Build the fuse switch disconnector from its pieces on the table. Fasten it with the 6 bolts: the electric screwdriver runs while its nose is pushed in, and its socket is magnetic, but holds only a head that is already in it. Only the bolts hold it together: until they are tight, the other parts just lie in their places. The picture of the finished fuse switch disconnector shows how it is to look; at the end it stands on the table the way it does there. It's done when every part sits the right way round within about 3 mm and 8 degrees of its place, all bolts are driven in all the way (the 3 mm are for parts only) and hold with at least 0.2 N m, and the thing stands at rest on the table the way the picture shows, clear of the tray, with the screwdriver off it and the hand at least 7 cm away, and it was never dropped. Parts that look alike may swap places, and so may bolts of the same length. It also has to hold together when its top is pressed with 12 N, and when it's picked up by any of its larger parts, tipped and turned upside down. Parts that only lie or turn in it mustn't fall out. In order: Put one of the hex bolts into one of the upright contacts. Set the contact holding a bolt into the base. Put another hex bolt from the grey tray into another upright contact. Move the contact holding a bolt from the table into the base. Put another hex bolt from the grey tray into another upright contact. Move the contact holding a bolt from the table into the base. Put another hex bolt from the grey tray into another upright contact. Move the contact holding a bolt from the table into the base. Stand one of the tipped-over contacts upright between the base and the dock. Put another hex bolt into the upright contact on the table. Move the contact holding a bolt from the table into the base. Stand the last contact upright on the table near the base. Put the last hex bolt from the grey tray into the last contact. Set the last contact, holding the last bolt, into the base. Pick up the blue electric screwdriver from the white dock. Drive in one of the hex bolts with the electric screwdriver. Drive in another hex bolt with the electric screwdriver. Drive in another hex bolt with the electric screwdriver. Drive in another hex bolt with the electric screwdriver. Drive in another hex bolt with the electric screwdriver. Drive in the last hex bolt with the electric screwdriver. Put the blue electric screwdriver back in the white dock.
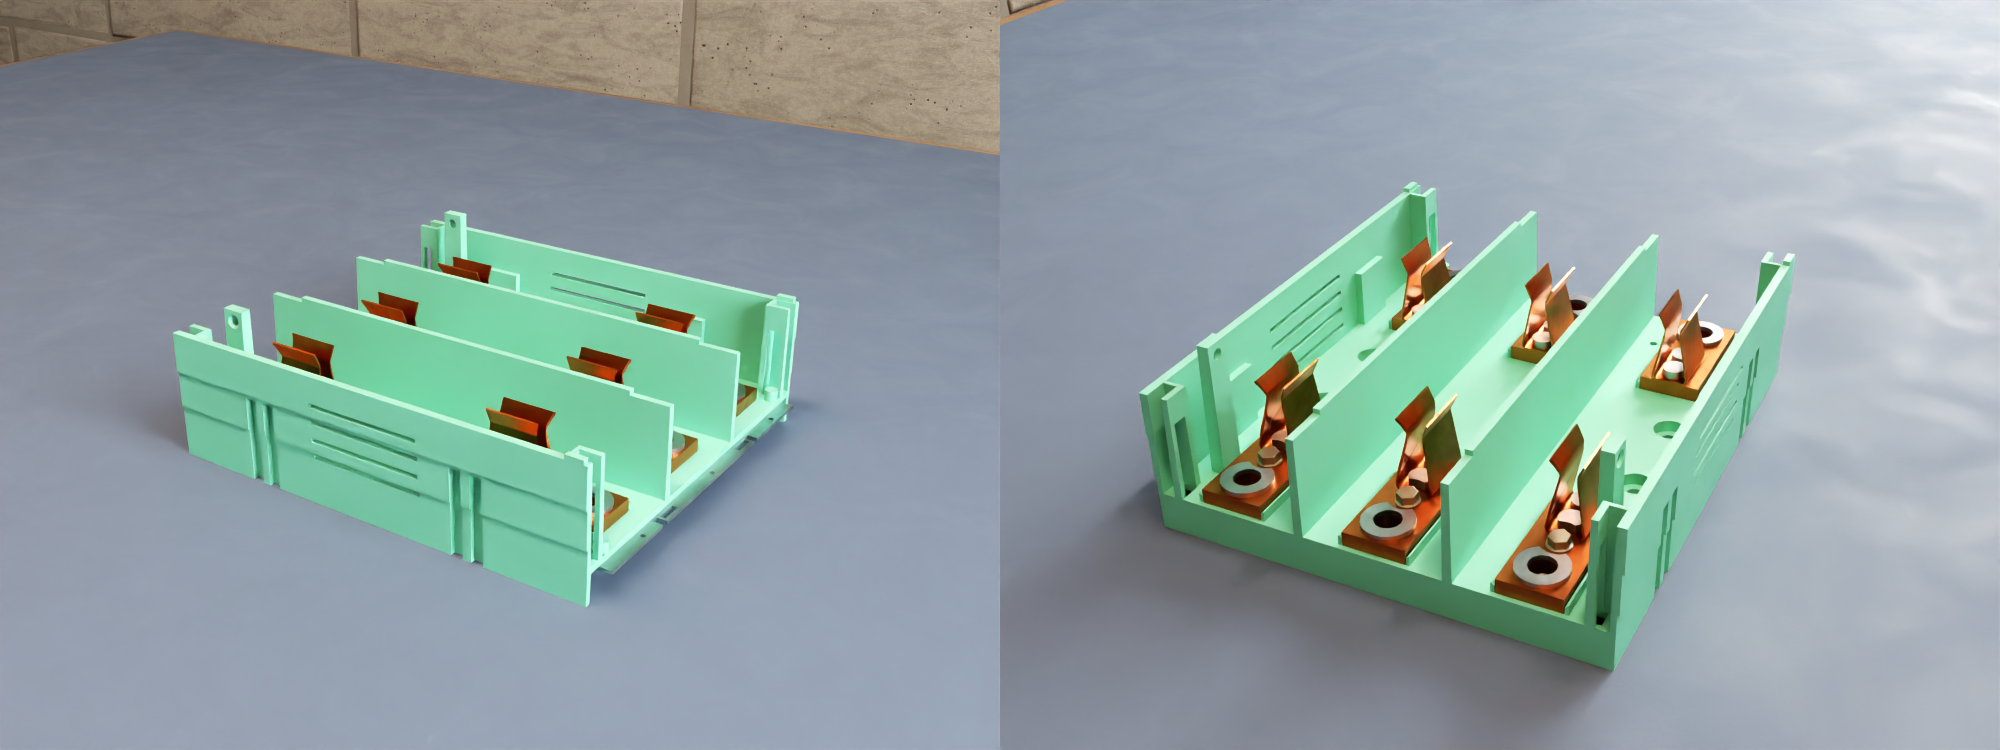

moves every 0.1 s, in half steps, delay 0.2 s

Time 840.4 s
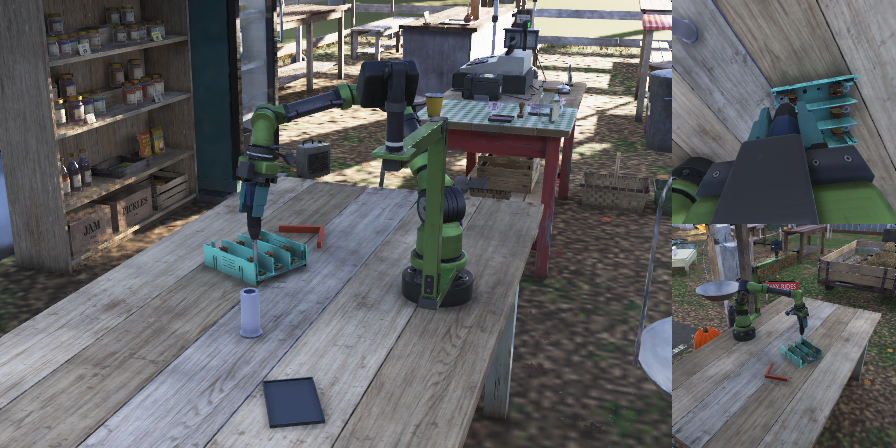C519 R452651698484597482427501568037e536582726

hold
hold
hold
hold
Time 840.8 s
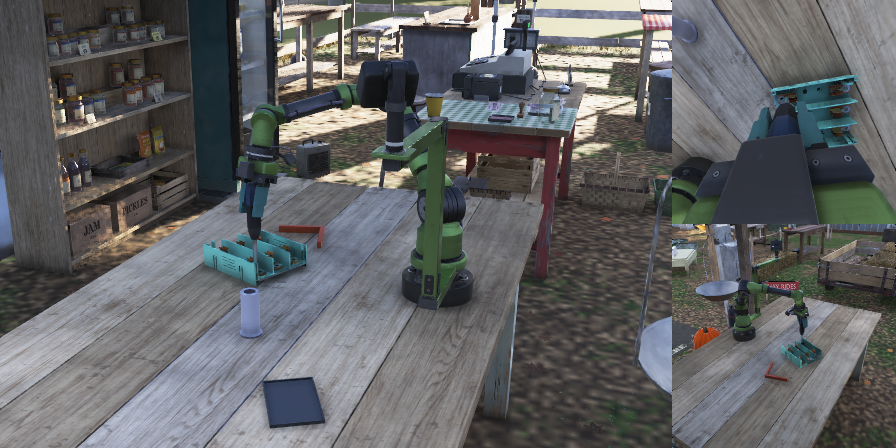C519 R452651698484597482427501568037e536582726

hold
R500506500
hold
R499506501
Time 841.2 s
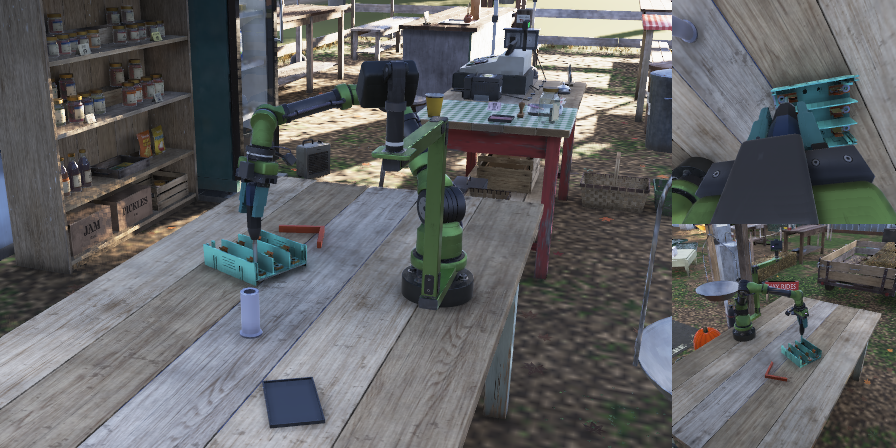C519 R452651698484597482427501568037e536582726

R499506501
R500508500
hold
hold
